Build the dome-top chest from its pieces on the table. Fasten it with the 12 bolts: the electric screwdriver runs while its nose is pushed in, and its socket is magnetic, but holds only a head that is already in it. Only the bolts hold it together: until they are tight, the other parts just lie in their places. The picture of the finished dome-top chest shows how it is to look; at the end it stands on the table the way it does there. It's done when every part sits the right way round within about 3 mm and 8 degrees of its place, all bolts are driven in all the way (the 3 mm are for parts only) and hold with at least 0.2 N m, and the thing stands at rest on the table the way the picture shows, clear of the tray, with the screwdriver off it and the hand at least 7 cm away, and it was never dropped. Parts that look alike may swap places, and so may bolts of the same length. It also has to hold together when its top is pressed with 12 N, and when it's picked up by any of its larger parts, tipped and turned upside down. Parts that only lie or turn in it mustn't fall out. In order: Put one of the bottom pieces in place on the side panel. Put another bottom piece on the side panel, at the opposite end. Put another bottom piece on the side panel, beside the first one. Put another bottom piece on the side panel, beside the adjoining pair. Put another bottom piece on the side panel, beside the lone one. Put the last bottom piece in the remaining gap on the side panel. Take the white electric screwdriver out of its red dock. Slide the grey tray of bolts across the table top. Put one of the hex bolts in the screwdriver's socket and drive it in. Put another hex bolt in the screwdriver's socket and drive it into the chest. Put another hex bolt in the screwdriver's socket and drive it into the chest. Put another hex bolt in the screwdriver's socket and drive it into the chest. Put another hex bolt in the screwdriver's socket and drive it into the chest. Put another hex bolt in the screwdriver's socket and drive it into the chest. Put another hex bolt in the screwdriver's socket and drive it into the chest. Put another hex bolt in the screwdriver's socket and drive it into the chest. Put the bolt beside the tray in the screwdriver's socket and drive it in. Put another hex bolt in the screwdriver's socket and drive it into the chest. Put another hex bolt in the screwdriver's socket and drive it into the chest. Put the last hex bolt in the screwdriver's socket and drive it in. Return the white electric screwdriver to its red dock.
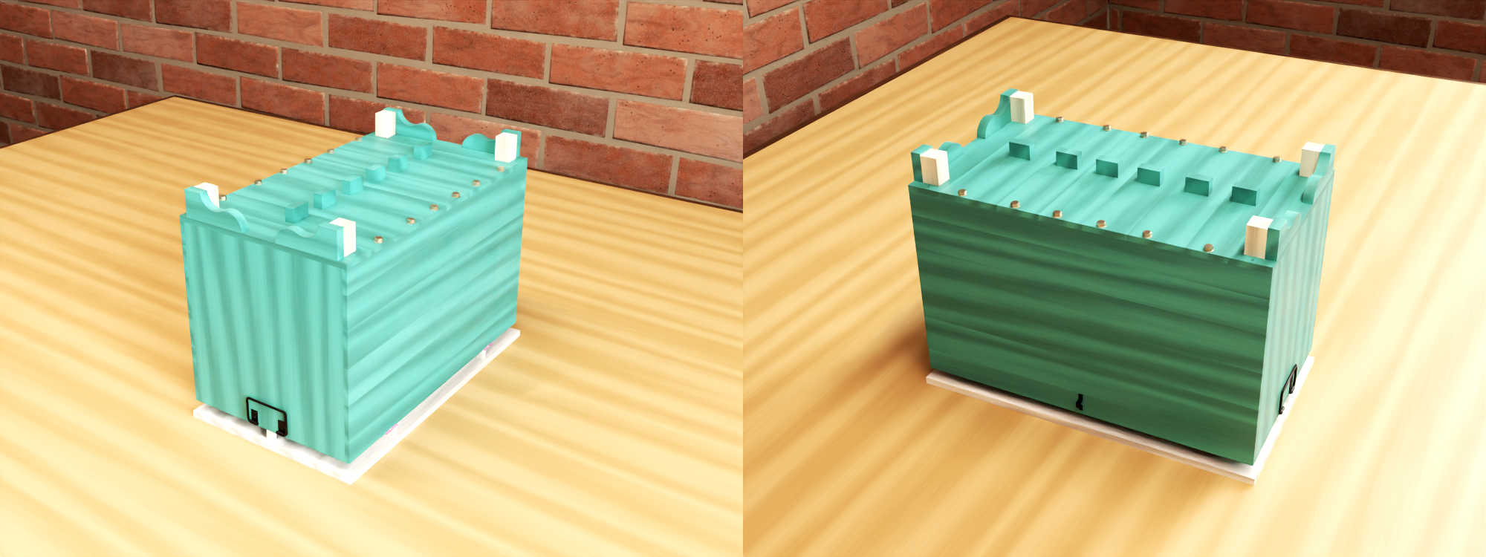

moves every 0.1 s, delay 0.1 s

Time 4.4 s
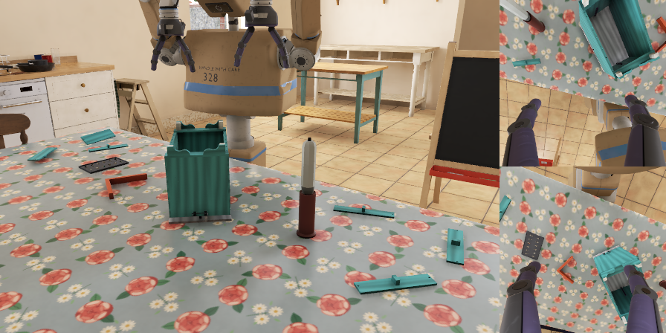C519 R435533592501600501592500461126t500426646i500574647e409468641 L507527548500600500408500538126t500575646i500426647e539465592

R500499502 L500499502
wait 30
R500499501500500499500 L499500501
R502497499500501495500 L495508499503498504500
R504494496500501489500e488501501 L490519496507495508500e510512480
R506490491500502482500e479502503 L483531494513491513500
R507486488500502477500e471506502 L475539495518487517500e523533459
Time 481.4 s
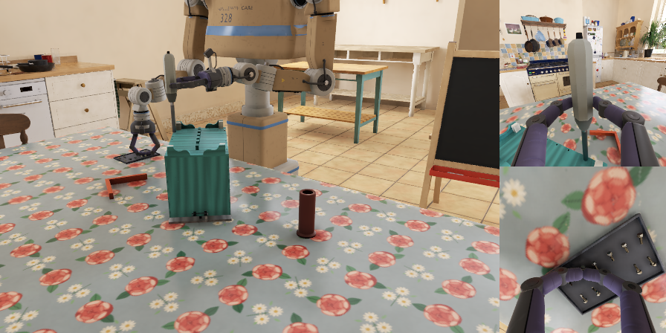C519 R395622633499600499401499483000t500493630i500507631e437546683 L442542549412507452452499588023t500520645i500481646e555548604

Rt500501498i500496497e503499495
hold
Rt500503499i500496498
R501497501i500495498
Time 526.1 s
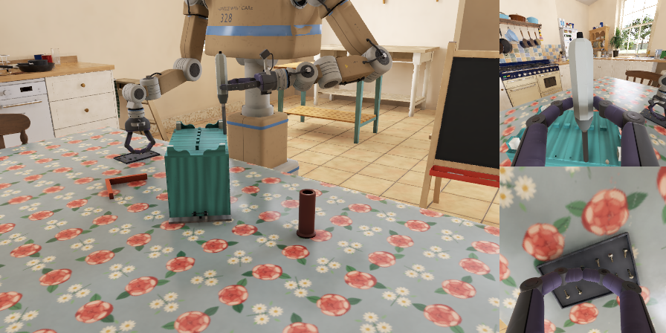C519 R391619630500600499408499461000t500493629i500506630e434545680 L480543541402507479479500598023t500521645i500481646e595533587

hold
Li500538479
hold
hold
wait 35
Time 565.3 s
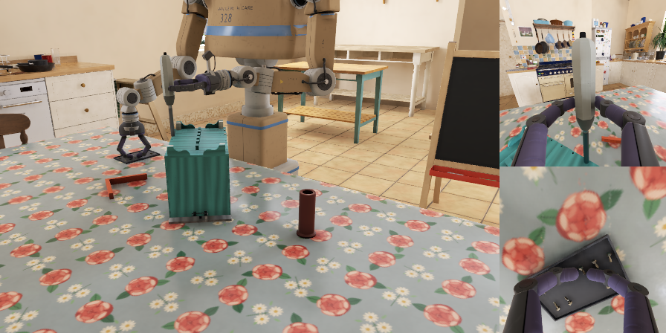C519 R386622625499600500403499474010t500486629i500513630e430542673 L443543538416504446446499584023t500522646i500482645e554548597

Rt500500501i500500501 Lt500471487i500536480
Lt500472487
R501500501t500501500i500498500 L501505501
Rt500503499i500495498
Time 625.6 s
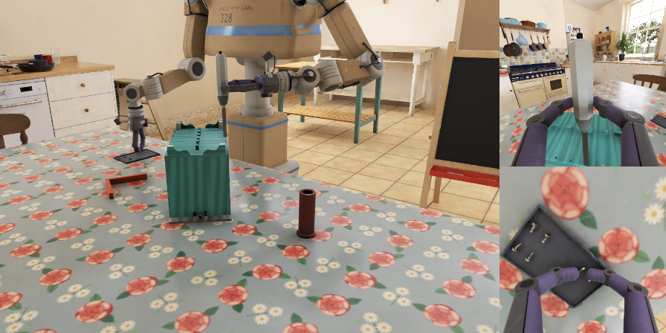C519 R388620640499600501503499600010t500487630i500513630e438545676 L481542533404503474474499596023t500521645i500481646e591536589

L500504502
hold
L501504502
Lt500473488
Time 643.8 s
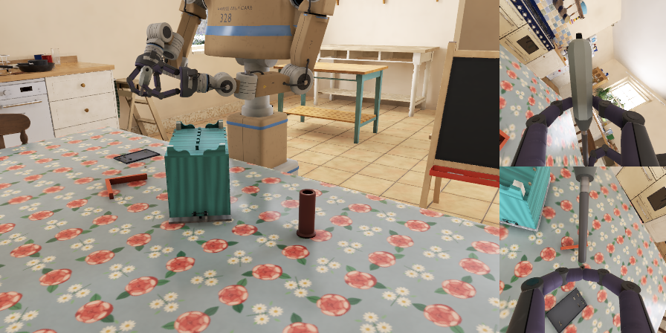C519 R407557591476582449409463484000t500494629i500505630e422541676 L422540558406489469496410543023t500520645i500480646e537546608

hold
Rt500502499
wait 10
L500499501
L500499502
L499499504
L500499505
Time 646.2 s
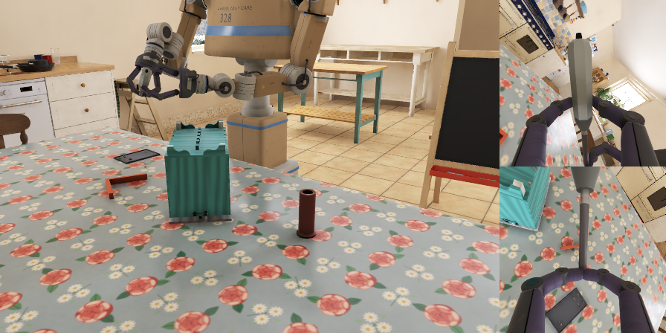C519 R407557591476583449409463484000t500494630i500505630e422541676 L421541560406489469496410543023t500520645i500480646e537546610

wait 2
Li500539477
Le501501495
hold
R501498499
hold
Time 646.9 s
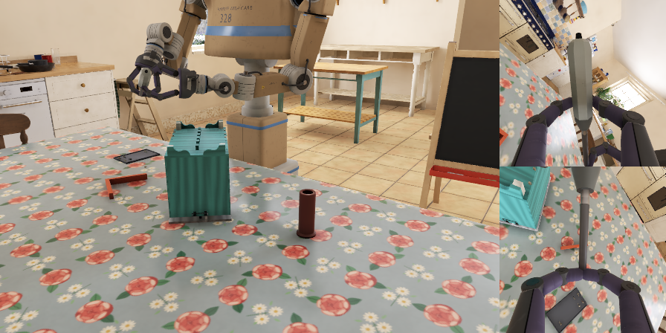C519 R407557591476583449409463484000t500494630i500505630e422541676 L421541560406489469496410543023t500520645i500480646e537546609

hold
R502498500
hold
Lt500475489
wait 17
Ri500494496
hold
hold
hold
hold
hold
hold
hold
hold
hold
hold
hold
hold
hold
hold
Ri500495496 L501498502
Rt500501500i500498499
Rt500499500i500501500
Rt500497500i500503500
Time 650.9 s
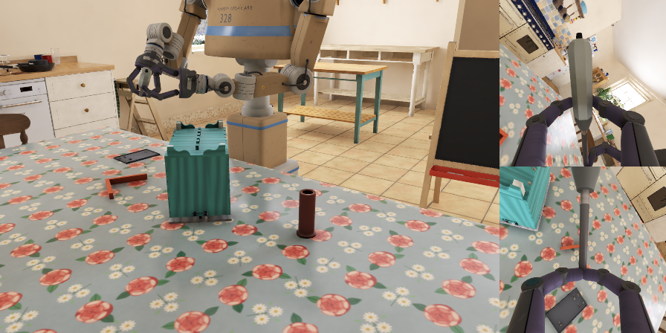C519 R407557591476583449409463484000t500494630i500505630e422541676 L421541560406489469496410543023t500520645i500481646e537546609

Rt500495500i500505500
Rt500493500i500507500
Rt500493500
Rt500494500
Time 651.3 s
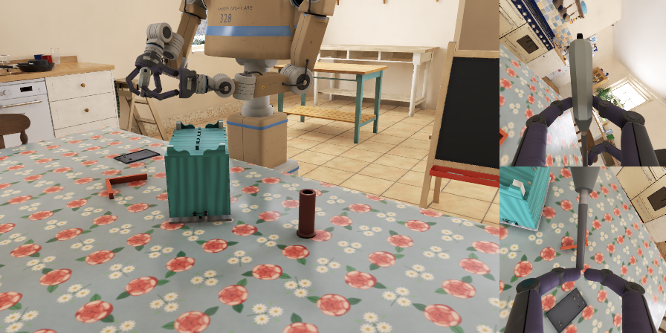C519 R407557591476583449409463484008t500487630i500512630e422541676 L421541560406489469496410543023t500520645i500480646e537546609

hold
R499502504501500500500 L503496496498499499500
R496507510504500498500t500499501 L505492489496498498500
R490517518507501497500t500502501 L509488482491496496500
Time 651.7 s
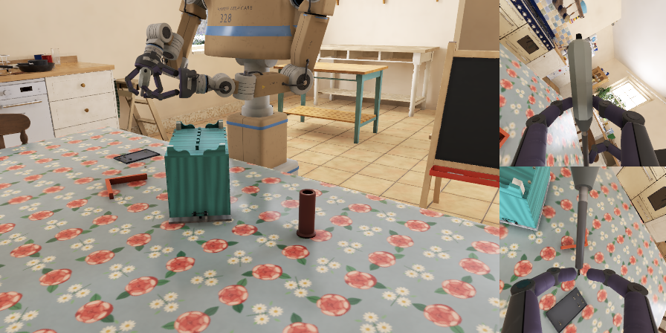C519 R406558592476583450408463483013t500483630i500513630e423541676 L421541559406490468494411545023t500520645i500481646e537546608

R486526523508501496500t500503500 L513487481486494494500
R483534525510500495500 L516487480482493492500
R484536524510500495500 L517487481481493491500
R483539523511500495500t500501500 L518488480480492490500
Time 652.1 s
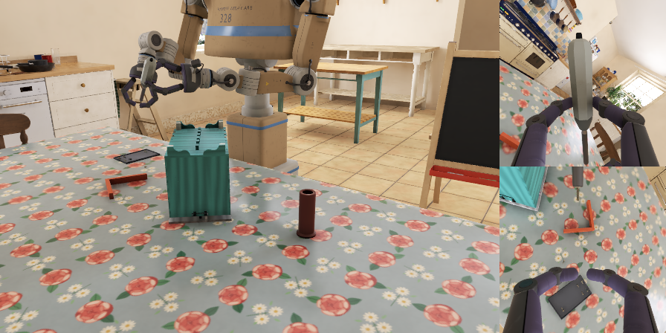C519 R400569601482590461406472479011t500486630i500513630e428544679 L426536551408492463482422561023t500520645i500481646e540547605

R481540523511501496500 L518489480481492490500
R482539522510501496500 L519490481481493489500
R484539521510500496500 L519489481481493489500
R485540521510500495500 L518490482482493488500i500540477
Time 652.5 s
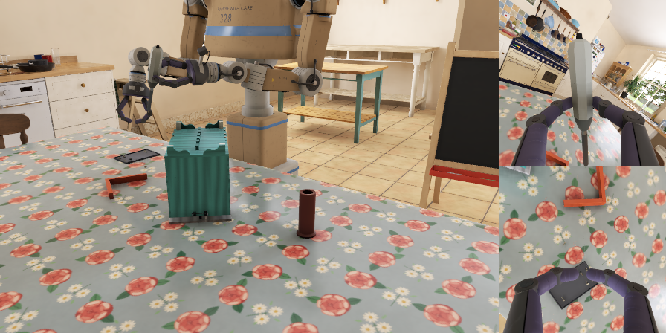C519 R392589611489596476404483476010t500486630i500513630e435545677 L435532542411496454462449577023t500520645i500481646e546548601

R483540521510501495500 L516491483482493488500
R483542520511501495500 L516492483482494488500
R484541517511500496500 L515495484483494488500
R488537513509500497500 L514497486483494487500e507498489
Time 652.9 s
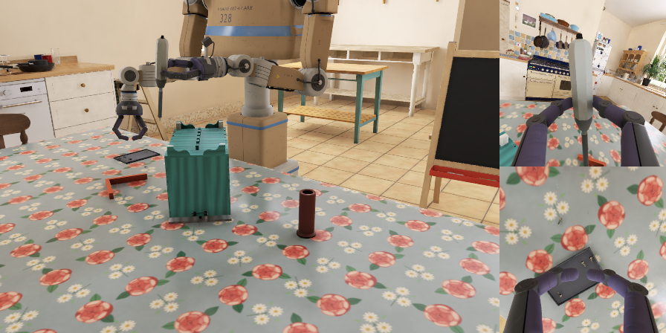C519 R385606619496600491403494475010t500486630i500513630e432542672 L441530534415499447449477583023t500520645i500481646e549547597

R491533509508500497500 L512500488483494486500
R496525505505500498500 L508506493488496490500
R499519503 L504513497493498495500
R501511502 L502512500
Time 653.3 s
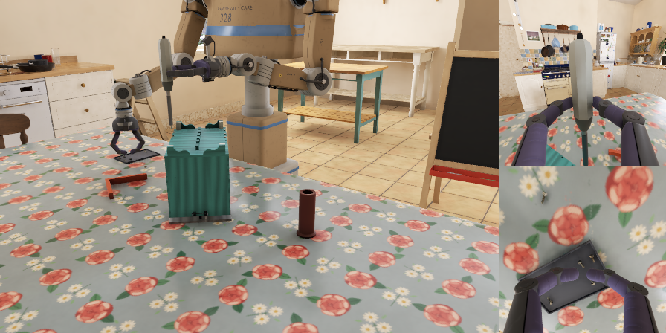C519 R382617622500600499403500474010t500486630i500513630e428539666 L444533530418502442442499582023t500520645i500481646e551547595

L501505501i500539477
R501499501500500500500
hold
hold
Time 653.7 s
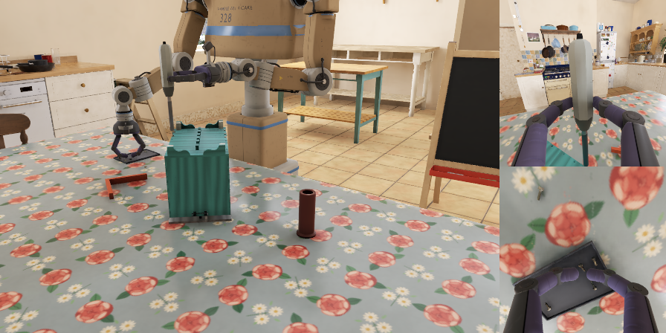C519 R382620622500600499403500474010t500486630i500513630e428538665 L445535530419501442442500581023t500521645i500481646e551547596

hold
hold
hold
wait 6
L500501501
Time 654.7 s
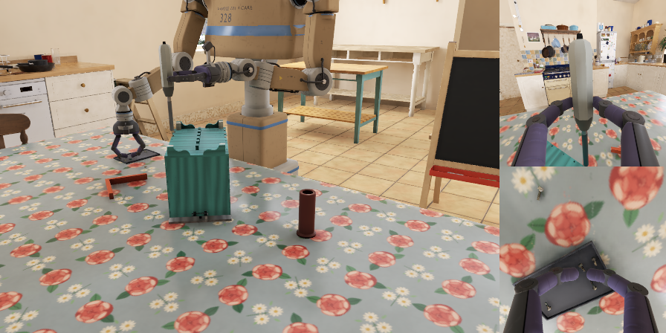C519 R382620622500600499403500474010t500486630i500513630e428538665 L445535530419501442442500581023t500521645i500481646e551547596

L499503501
L499505501
L500504501
L501502501
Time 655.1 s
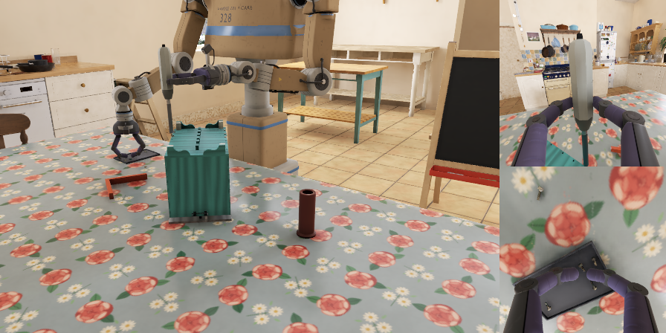C519 R382620622500600499403500474010t500486630i500513630e428538665 L444537530419501442442500581023t500521645i500481646e551547596

L501501501
hold
hold
hold
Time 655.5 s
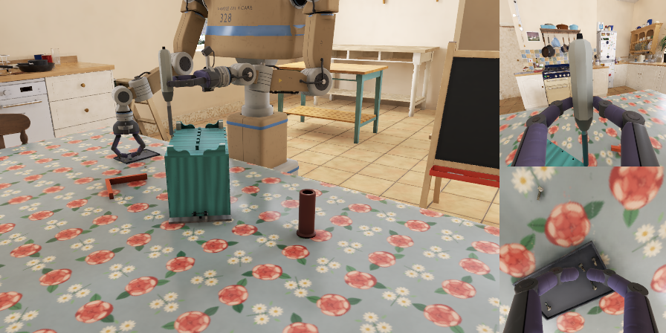C519 R382620622500600499403500474010t500486630i500513630e428538665 L444538530419501442442500581023t500521645i500481646e551547596

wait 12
L501498500
hold
hold
L501499501
hold
L501500502
hold
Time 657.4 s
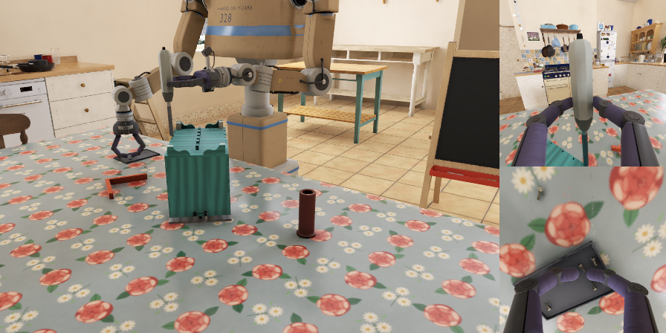C519 R382620622500600499403500474010t500486630i500513630e428538665 L444539530419501442442500581023t500521645i500481646e551547596

hold
L501499501
hold
hold
hold
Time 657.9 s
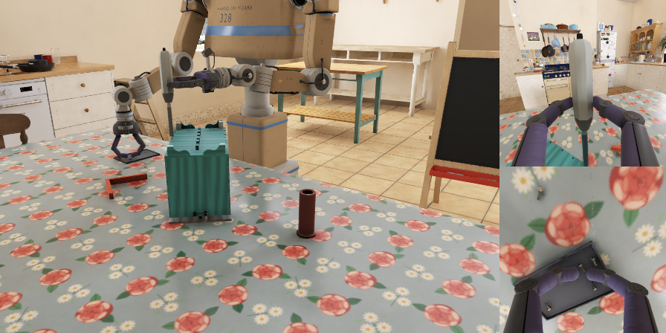C519 R382620622500600499403500474010t500486630i500513630e428538665 L444539530419501442442500581023t500521645i500481646e551547597

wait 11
L500500501
L500503501
L501505501
L501505501
L501506501
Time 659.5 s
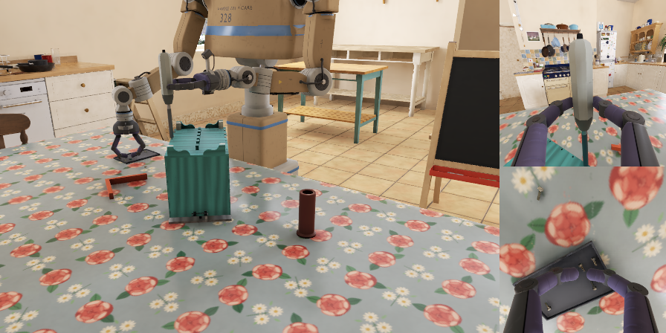C519 R382620622500600499403500474010t500486630i500513630e428538665 L444540530419501442442500581023t500521645i500481646e551547597

L501506501
hold
hold
hold
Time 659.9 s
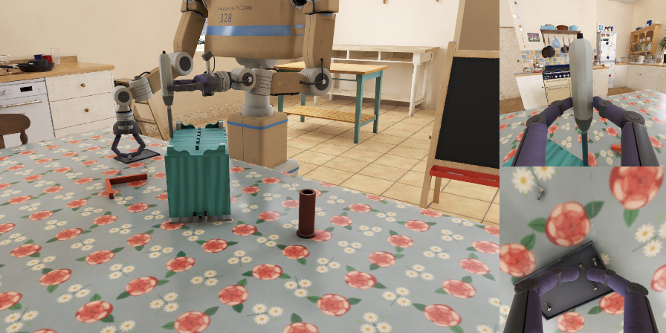C519 R382620622500600499403500474010t500486630i500513630e427538665 L444541530419500442442500581023t500521645i500481646e551547597

hold
hold
hold
Le493502511
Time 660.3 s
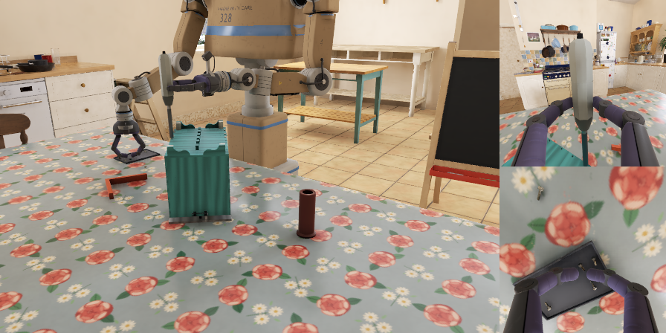C519 R382620622500600499403500474010t500486630i500513630e427538665 L444541530419500442442500581023t500521645i500481646e551547597

L501504501
hold
L502504500t500474488
L502504500
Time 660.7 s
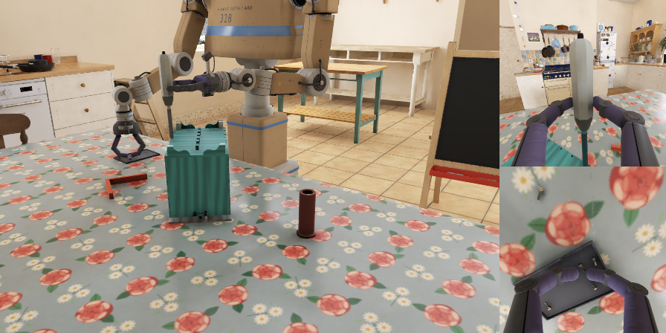C519 R382620622500600499403500474010t500486630i500513630e428539665 L444542530419500442442500581023t500521645i500481646e549548600

hold
L501505501
hold
hold
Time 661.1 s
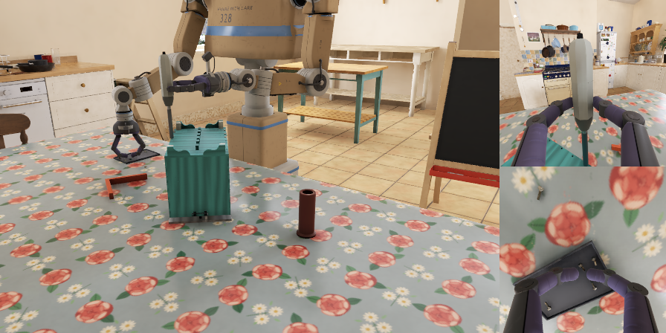C519 R382620622500600499403500474010t500486630i500513630e428538665 L444542530419500442442500581023t500521645i500481646e549548600

hold
hold
hold
L502505501
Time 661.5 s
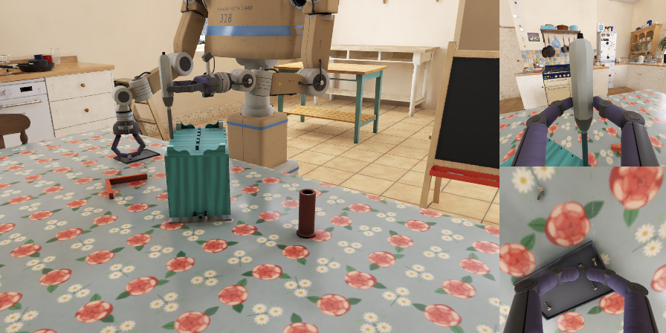C519 R382620622500600499403500474010t500486630i500513630e428538665 L444542530419500442442500581023t500521645i500481646e549548600

hold
hold
hold
hold
